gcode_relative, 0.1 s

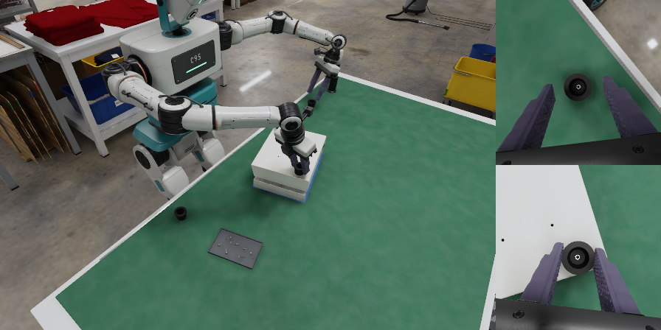R 600 5 131, 6 34 -94, 98 -18 -1, 40. L 357 557 72, -17 -29 -94, -86 51 0, 64. Base. Camera 916 -694 840, -45 58 -68, 79 61 0

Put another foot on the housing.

T1 G91 G1 X0.0 Y0.0 Z0.0 A0.0 B0.0 C0.0 S64.1
